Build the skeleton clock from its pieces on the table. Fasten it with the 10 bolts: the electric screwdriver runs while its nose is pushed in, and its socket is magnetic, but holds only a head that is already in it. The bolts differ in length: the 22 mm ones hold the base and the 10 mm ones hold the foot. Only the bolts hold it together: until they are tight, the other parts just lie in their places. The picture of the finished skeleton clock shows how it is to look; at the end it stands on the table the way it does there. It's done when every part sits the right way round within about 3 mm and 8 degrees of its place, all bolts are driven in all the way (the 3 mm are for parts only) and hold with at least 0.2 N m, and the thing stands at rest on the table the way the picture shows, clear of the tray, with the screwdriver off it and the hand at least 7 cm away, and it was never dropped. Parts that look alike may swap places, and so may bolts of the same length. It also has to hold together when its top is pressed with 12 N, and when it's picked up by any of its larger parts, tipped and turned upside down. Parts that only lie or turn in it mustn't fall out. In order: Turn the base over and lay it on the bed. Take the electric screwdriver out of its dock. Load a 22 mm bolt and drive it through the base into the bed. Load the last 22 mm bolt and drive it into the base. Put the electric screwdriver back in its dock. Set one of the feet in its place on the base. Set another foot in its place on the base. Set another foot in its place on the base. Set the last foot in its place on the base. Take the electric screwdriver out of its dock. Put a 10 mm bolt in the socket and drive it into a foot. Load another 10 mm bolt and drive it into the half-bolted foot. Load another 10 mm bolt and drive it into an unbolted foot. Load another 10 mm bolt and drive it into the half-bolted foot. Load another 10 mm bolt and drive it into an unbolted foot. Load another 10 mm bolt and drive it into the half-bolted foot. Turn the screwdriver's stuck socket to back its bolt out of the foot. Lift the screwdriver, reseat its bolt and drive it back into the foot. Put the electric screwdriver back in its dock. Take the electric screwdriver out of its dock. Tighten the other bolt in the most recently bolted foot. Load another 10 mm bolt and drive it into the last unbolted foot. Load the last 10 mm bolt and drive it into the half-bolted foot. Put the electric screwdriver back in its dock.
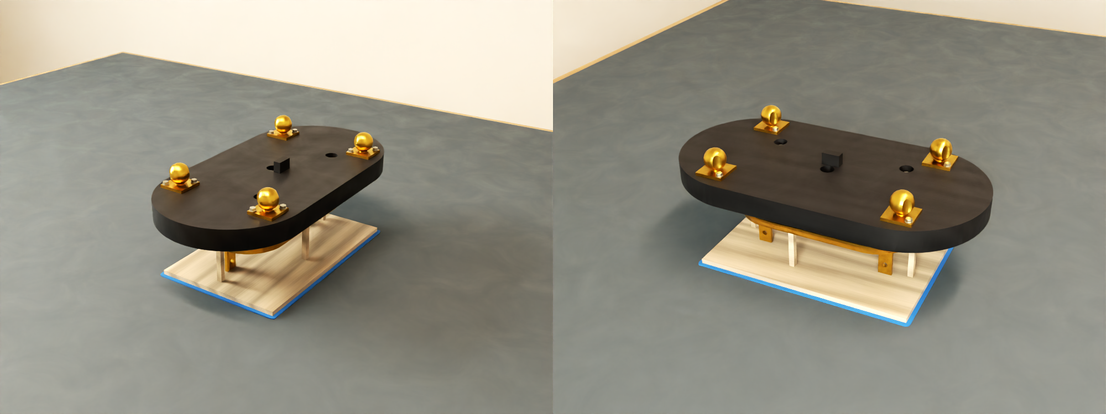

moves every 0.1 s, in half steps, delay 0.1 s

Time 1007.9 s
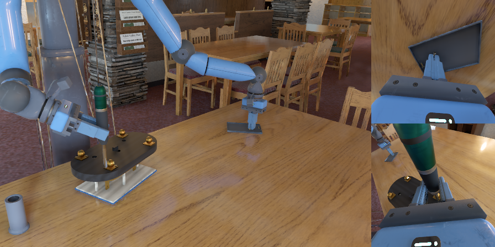C523 R452588453588545517518502402030e368573515 L579639588500600499418501558002e502559589

hold
hold
hold
hold
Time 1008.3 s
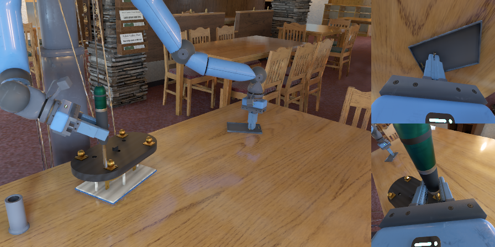C523 R452588453588545517518502402030e368573515 L579639588500600499418501558002e502559589

hold
hold
hold
hold
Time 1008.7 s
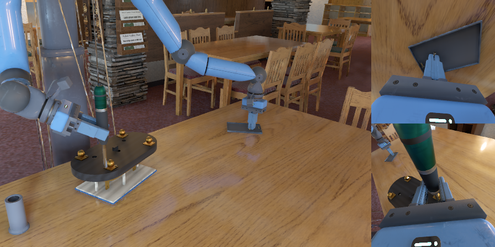C523 R452588453588545517518502402030e368573515 L579639588500600499418501558002e502559589

hold
hold
hold
hold
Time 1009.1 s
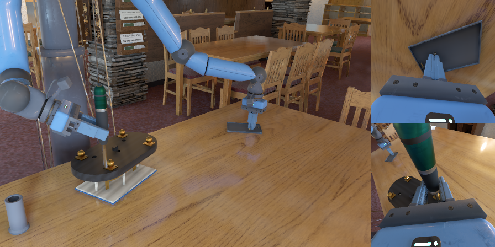C523 R452588453588545517518502402030e368573515 L579639588500600499418501558002e502559589

hold
hold
hold
hold
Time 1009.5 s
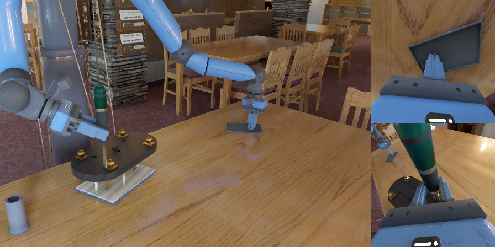C523 R452588453588545517518502402030e368573515 L579639588500600499418501558002e502559589

hold
hold
hold
hold
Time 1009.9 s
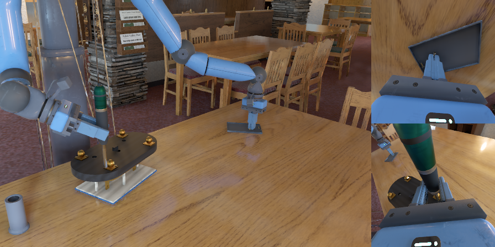C523 R452588453588545517518502402030e368573515 L579639588500600499418501558002e502559589

hold
hold
hold
hold
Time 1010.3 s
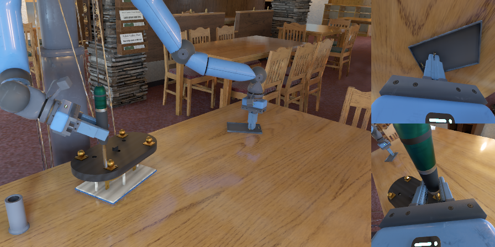C523 R452588453588545517518502402030e368573515 L579639588500600499418501558002e502559589

hold
hold
hold
hold
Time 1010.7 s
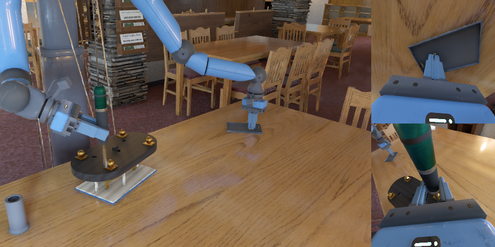C523 R452588453588545517518502402030e368573515 L579639588500600499418501558002e502559589

hold
hold
hold
hold
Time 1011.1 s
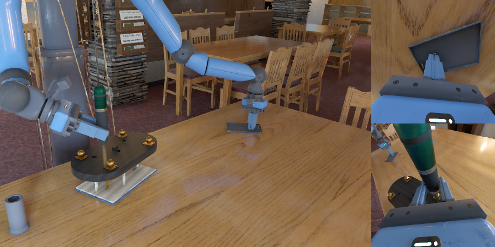C523 R452588453588545517518502402030e368573515 L579639588500600499418501558002e502559589

hold
hold
hold
hold
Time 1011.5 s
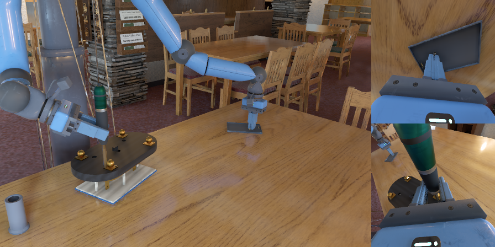C523 R452588453588545517518502402030e368573515 L579639588500600499418501558002e502559589

hold
R499488496
hold
R501490496
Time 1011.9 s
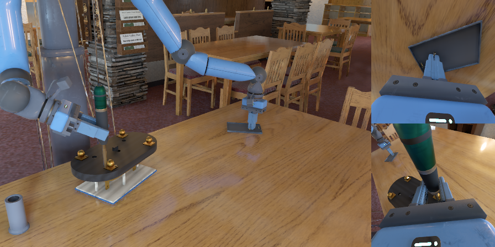C523 R452588453588545517518502402030e368573515 L579639588500600499418501558002e502559589

R502492498
R502494498
R502496498
hold
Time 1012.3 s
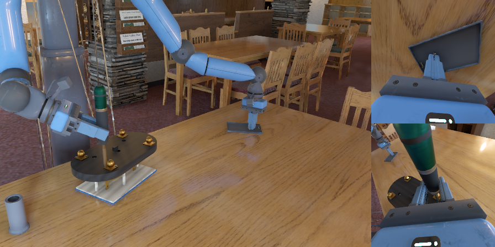C523 R452588453588545516518501402030e368573516 L579639588501600499418501558002e502559589

R499496496
R499498496
hold
R502498498
